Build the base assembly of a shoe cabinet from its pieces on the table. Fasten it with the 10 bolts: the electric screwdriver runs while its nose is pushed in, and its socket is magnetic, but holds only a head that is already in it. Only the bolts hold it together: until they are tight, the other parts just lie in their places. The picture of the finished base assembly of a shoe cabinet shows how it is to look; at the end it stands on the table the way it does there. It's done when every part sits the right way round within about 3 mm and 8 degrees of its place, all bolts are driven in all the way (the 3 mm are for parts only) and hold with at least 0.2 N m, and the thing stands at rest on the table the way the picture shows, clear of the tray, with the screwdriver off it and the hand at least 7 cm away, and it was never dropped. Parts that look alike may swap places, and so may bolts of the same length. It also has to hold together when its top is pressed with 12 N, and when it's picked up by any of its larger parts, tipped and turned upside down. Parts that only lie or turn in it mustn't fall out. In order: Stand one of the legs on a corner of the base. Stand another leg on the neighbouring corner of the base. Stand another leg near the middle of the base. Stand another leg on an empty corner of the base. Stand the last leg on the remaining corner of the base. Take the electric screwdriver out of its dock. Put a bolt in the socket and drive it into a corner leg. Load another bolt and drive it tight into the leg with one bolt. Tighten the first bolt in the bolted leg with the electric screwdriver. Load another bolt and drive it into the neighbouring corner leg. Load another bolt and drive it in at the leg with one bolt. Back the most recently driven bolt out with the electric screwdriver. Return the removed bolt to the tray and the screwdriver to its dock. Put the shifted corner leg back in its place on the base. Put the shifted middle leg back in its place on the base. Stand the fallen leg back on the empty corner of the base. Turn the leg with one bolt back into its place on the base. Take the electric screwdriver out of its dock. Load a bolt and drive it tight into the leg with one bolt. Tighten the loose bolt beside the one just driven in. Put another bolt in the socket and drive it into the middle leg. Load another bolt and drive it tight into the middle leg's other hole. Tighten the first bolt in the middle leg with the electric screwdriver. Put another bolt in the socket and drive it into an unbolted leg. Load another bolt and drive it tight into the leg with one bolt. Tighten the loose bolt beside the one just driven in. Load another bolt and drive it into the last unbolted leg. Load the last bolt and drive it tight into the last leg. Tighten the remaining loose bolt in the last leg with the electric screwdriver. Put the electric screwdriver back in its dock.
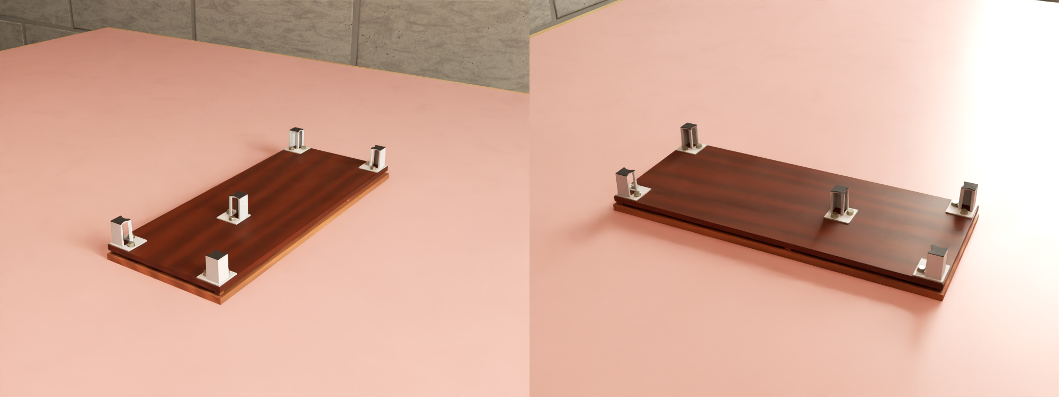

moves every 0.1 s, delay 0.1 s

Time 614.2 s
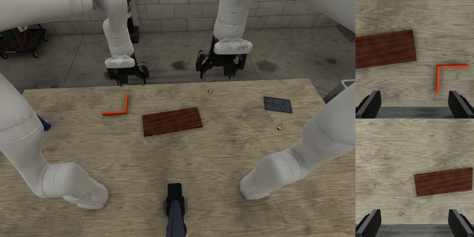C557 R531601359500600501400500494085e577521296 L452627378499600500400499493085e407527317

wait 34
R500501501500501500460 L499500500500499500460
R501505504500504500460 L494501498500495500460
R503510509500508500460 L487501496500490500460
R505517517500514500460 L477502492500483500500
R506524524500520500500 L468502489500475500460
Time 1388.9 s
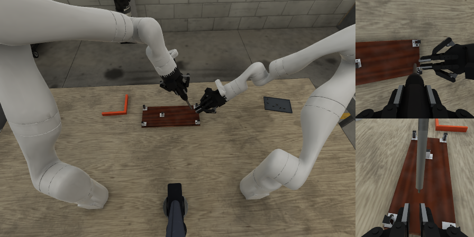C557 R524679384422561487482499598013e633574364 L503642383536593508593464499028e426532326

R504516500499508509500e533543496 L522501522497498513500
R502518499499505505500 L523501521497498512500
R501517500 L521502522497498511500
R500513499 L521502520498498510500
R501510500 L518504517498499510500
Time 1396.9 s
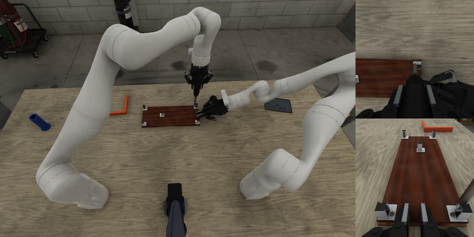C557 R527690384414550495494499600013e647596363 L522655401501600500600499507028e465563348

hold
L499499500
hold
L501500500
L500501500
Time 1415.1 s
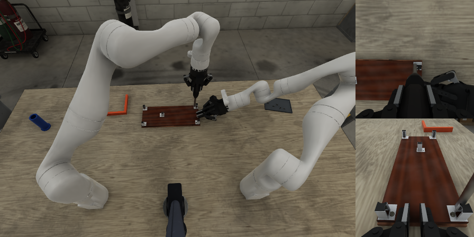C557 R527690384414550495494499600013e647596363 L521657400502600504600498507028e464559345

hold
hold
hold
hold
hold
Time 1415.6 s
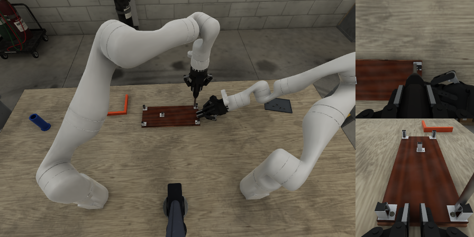C557 R527690384414550495494499600013e647596363 L521657400502600504600498507028e464559345

L499506500
hold
hold
hold
L499506499
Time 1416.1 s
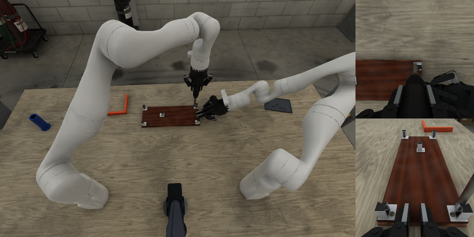C557 R527690384414550495494499600013e647596363 L521657400502600504600498507028e464559345

hold
hold
hold
hold
hold
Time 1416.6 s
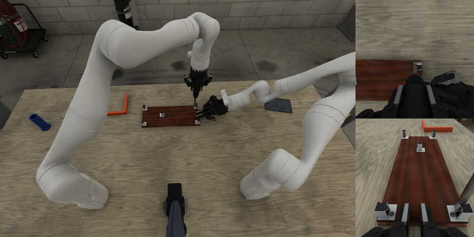C557 R527690384414550495494499600013e647596363 L521657400502600504600498507028e464559345

hold
L499506500
hold
hold
L499506499
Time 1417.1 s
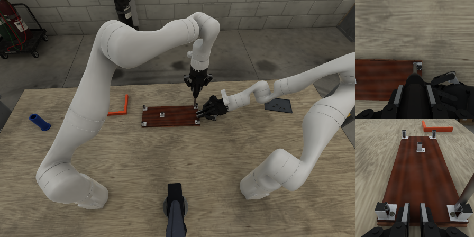C557 R527690384414550495494499600013e647596363 L521657400502600504600498508028e464560345

hold
hold
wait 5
L499503500
L500499501
L500499501
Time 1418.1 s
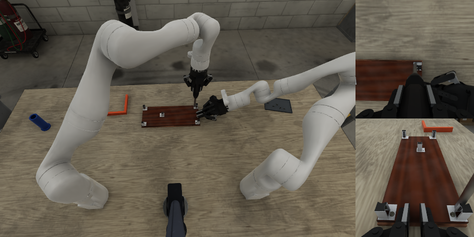C557 R527690384414550495494499600013e647596363 L521657400502600504600498507028e464560345

hold
L500500500
hold
hold
hold
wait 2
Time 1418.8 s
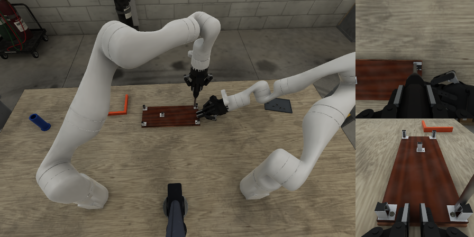C557 R527690384414550495494499600013e647596363 L522657400501600503600499507028e465560345

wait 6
L500499501
L500498501
L500496501
L500494500
L499491500
L499488500
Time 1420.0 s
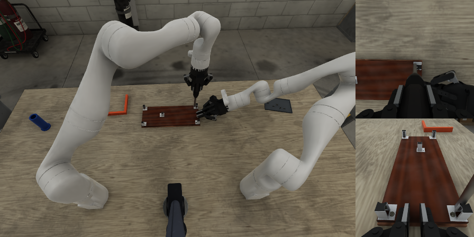C557 R527690384414550495494499600013e647596363 L521656400501600503600499507028e465560346

L500489499
L499490498
L501489497
L504491495
L507494493
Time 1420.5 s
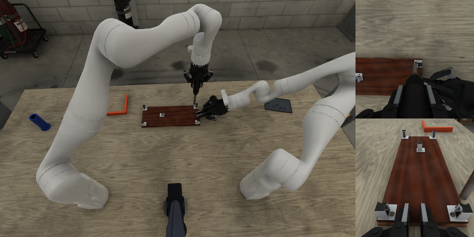C557 R527690384414550495494499600013e648596363 L521650399501600504600499507028e464558344

L508495493
L507496495
L504498496
L502500498
hold
